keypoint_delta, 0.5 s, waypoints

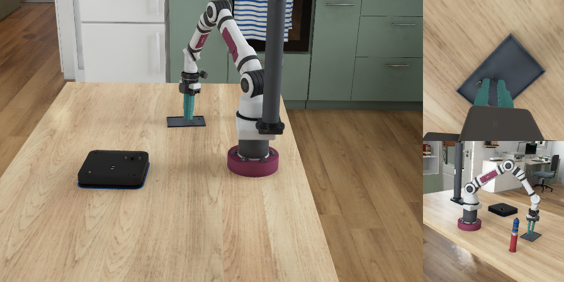R -81 862 2172, -5 100 -6, -71 0 70, 13. Camera 893, 0 41 91, 100 -1 0

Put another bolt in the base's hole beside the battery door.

R504515503500501500500501500
